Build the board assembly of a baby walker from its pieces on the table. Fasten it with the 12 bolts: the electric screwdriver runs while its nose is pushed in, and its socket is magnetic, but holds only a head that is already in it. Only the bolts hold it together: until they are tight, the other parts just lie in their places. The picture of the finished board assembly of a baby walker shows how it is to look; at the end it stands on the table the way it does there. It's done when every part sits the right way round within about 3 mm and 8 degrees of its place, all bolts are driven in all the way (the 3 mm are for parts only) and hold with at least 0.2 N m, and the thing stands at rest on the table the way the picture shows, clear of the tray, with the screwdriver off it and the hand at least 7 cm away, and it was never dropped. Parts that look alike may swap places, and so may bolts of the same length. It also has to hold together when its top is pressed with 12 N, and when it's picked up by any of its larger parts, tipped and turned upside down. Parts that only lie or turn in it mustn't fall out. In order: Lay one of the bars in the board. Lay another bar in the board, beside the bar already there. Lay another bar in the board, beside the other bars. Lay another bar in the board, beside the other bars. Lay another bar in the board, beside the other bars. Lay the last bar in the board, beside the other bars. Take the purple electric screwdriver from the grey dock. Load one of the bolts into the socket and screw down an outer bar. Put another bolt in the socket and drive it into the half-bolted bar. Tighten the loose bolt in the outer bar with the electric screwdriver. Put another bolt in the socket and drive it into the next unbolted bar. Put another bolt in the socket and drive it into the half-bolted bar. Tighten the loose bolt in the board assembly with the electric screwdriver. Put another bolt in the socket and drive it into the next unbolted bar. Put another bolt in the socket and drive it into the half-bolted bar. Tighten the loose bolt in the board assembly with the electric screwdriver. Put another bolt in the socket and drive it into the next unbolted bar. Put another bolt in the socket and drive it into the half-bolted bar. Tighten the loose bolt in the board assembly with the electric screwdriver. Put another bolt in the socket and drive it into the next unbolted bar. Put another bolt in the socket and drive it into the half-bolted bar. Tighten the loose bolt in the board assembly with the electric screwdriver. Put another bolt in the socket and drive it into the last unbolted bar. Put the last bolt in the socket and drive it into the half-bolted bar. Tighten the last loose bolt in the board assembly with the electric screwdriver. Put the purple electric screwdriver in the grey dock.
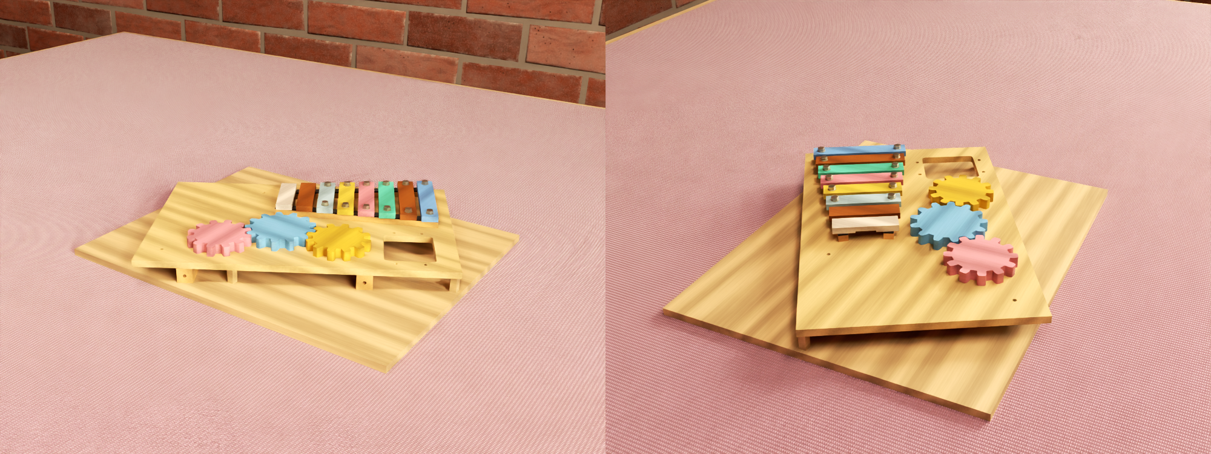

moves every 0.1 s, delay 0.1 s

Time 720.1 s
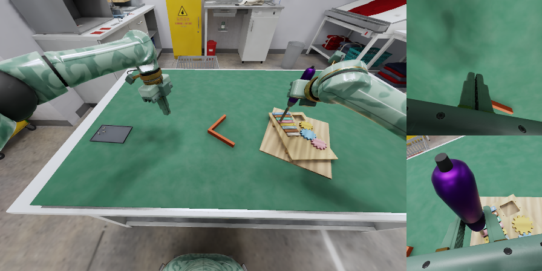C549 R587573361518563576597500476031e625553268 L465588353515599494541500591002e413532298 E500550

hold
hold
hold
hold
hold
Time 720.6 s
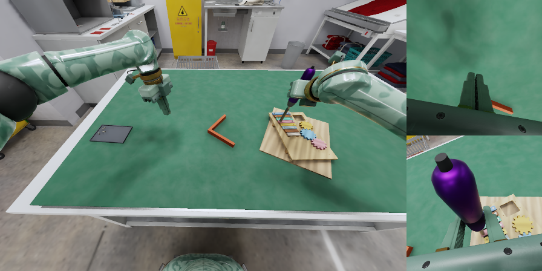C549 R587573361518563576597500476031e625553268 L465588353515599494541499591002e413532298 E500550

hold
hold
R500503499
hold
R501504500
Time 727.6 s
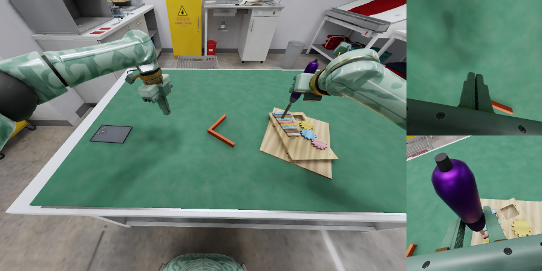C549 R587568362516563576598500480031e625551268 L465588352515599494541500591002e413532298 E500550

R486485494498504505500
R471487488496508511500
R457493482494512517500
R448498481493514520500
R445499482494514521500
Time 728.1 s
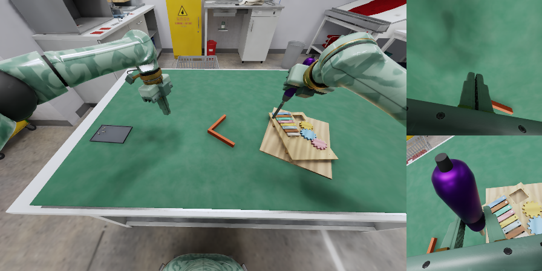C549 R572564356512571569592518465031e618548278 L465588352515599494541500591002e413532298 E500550

R446500483496514522500
R448502483497514522500
R448502483499514522500
R446501484501514522500
R445502485503514522500
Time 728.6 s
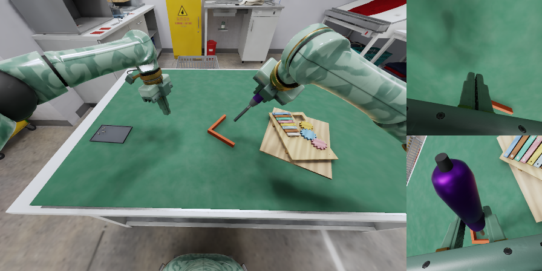C549 R546565348500577563569546444031e608547287 L465588352515599494541500591002e413532298 E500550

R445503486505514522500
R445505486507514521500
R445507485509514520500
R449507487509512518500
R455507491508510515500
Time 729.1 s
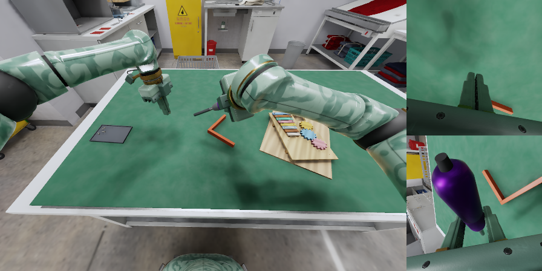C549 R516568341489567573528573437031e591551296 L465588352515599494541500591002e413532298 E500550

R464509497505507510500
R474510503
R486506504
R496501501
hold
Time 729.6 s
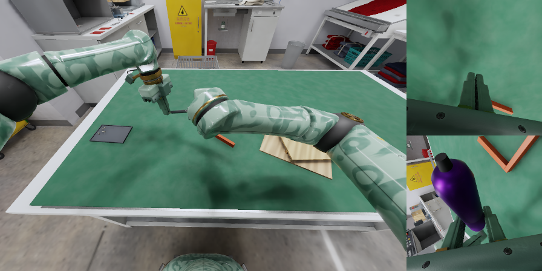C549 R498573340488560579509580441031e575557299 L465588352515599494541500591002e413532298 E500550

hold
hold
hold
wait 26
R500500500
R498503501
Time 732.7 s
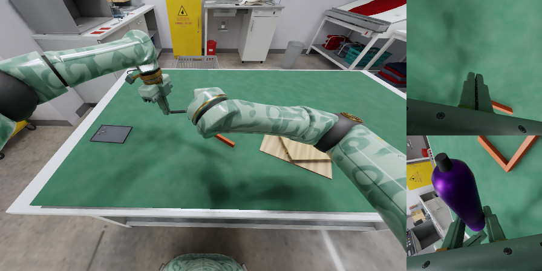C549 R498573340488560579510580441031e575557300 L465588352515599494541500591002e413532298 E500550

R496505502
R496502501 L500498499
R497498501
R500498501
R502500500
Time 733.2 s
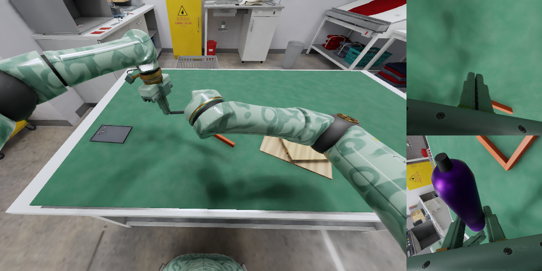C549 R497575341488560579510580441031e574558300 L465587352515599494541500591002e413532298 E500550

R501502499
R500501497
R498499496
R498497497
R499497500
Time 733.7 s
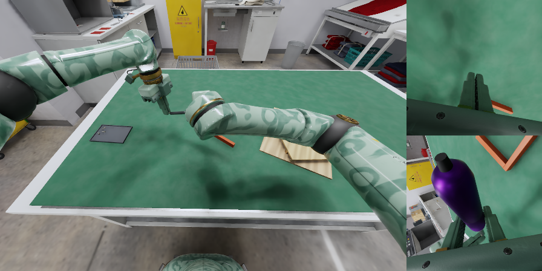C549 R497576341488560579509580441031e574559299 L465587352515599494541500591002e413532298 E500550

R500498502
R500500501
R500501499
hold
R499499497
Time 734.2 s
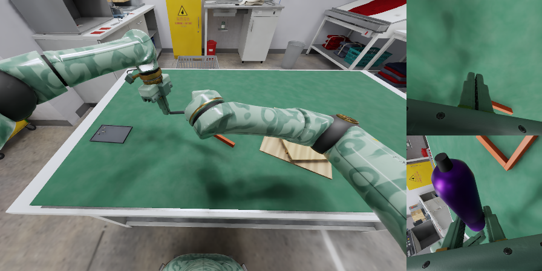C549 R497576341487560579509580441031e574559299 L465588353515599494541500591002e413532298 E500550

R499498498
R499498500
hold
R500500500 L501499499
hold
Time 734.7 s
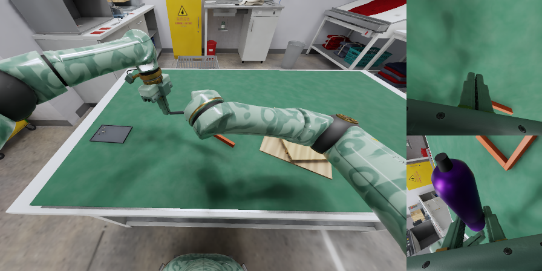C549 R496575341488560579510580441031e574558299 L465588353515599494541500591002e413532298 E500550

hold
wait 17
R500498499
R499496499
R499496499
R500498501
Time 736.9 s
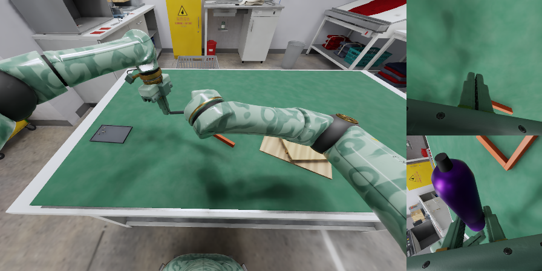C549 R496575341488560579510580441031e574558300 L465587352515599494541500591002e413532298 E500550

R501500501
R501501499
R500501498
R499499498
hold
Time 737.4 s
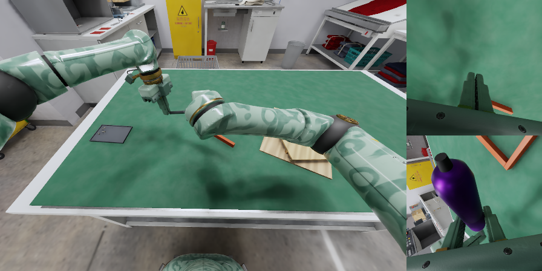C549 R496575341487559579509580441031e574559299 L465588352515599494541500591002e413532298 E500550

R500498500
R501499500
R501501500
R500501499
R500500497
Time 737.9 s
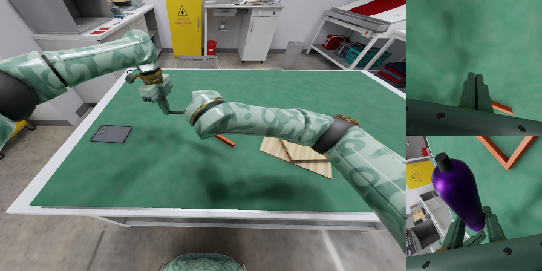C549 R496576341487559579509580441031e574559299 L465588353515599494541500591002e413532298 E500550

R499499497
R499498499
R499497500
R500498500
R500500500
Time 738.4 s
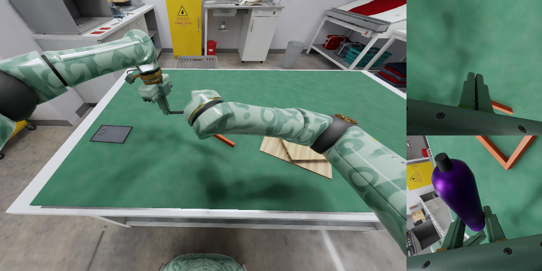C549 R496575341488560579509580441031e573558299 L465588352515599494541500591002e413532298 E500550

hold
hold
R500499499
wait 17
R498500500
R497500501
R496500502
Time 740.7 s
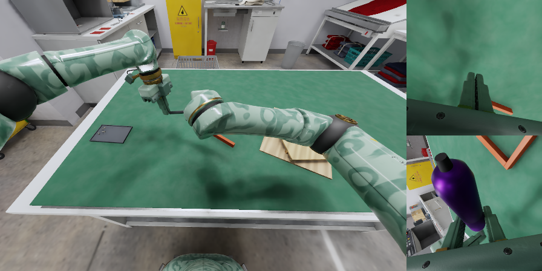C549 R496575341487560579509580441031e573559299 L465588353514599494541500591002e413532298 E500550

R496500502
R497500502
hold
R499499500
R500499499 L503499498
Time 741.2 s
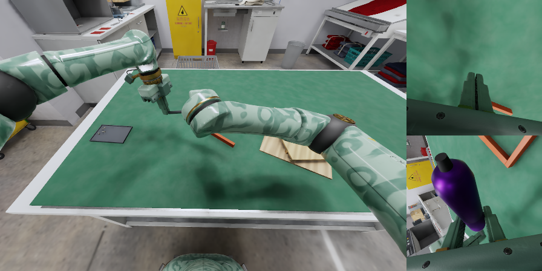C549 R495576342487560579510580441031e572558300 L465588353514599494541499591002e413532298 E500550

R501499499 L502498498
R502499498 L502498498
hold
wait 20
R501499499
R502498498
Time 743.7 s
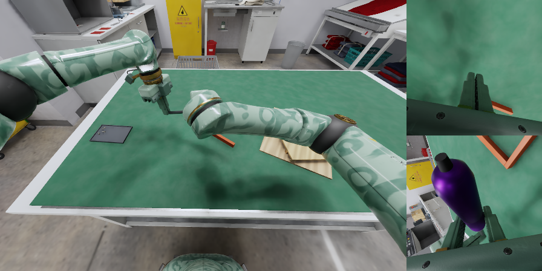C549 R496575341487560579509580441031e573559299 L465588353515599494541500591002e413532298 E500550

hold
hold
hold
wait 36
R500499499
R499499500 L499500499500500500514
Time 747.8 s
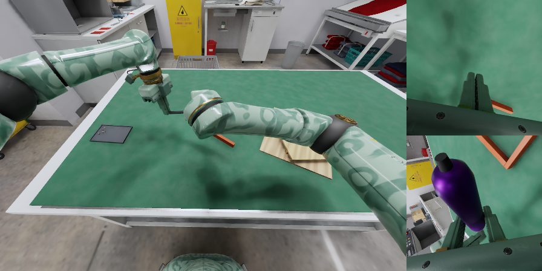C549 R496575341487560579509580441031e573559299 L465588352515599494541500591002e413532298 E500550

L500500499500500500506
hold
hold
R501498499 L499499500500500500504
R509494495 L489499503
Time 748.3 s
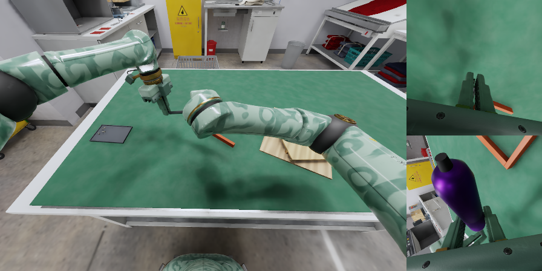C549 R496575341488560579510580441031e573559300 L465588352515599494541500591005e413532298 E500550

R520490492500500499500 L477500505500498501500
R531487495498496495500 L465501504501493504500
R539486501495493490500 L455503503502488506500
R545486506492490486500 L449505501503485507500
R548487509491488483500 L446507500502484507500
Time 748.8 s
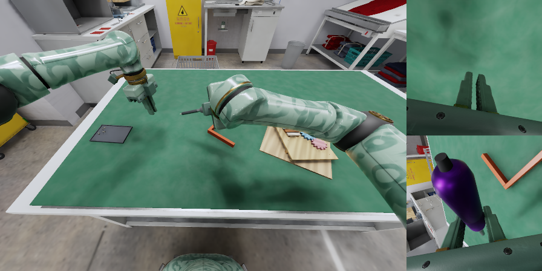C549 R513570341488567573526573437031e589552297 L445590355508600498526500597008e403532294 E500550

R551487510493488481500 L447508498501484508500
R553487509494488480500 L447510496501484508500
R553487509495488480500 L447512497501484508500
R553488510497488480500 L445513500500484508500
R552489510498488480500 L447514500499484508500
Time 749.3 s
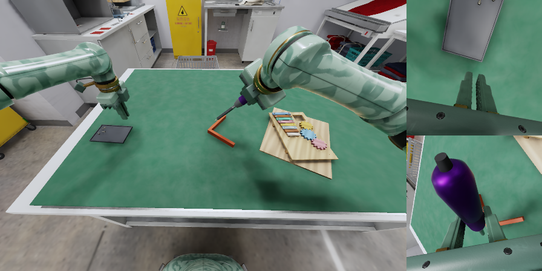C549 R539564346498577564561551440031e604545290 L418595354495600500498500600008e394532288 E500550

R551491510500488479500 L449514498499484508500
R552491509502487479500 L450515498499485508500
R553492509503487479500 L453517498499486507500
R553494511505488479500 L462515499499489506500
R551495513506488480500 L472511500499492504500
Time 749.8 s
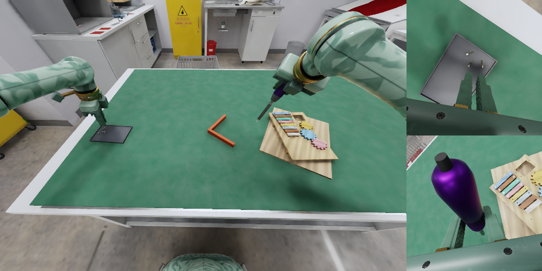C549 R571560353514573567590518461031e619544277 L389605354482598493468501595008e391538286 E500550

R546499512506488482500 L485505500500496503500
R540505510506490485500
R525512506505494491500 L500499499
R508517501
R500512499
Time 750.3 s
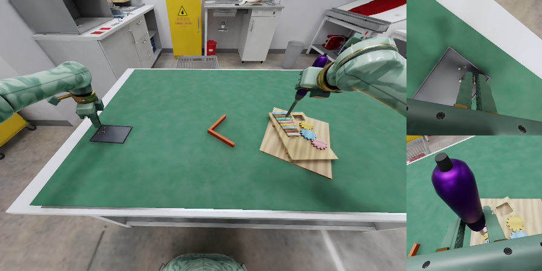C549 R588564358519563575597500476031e626548267 L385606354480598493465500594008e392539287 E500550

hold
hold
hold
hold
hold
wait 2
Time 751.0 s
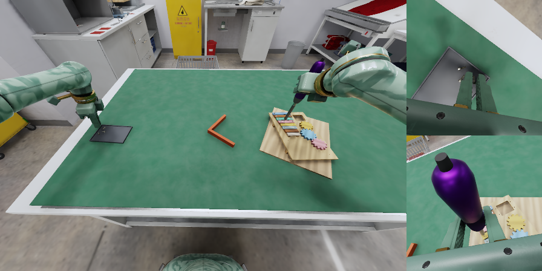C549 R588566358519563575597501476031e627549266 L385606354480598493465500594008e392539287 E500550

hold
hold
hold
hold
hold
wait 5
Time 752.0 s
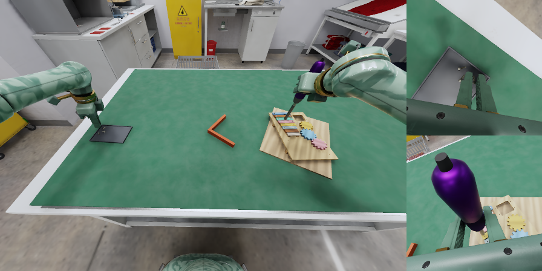C549 R588566358519563575597501476031e627549266 L385606354480598493465500594008e392539287 E500550

hold
hold
hold
hold
hold
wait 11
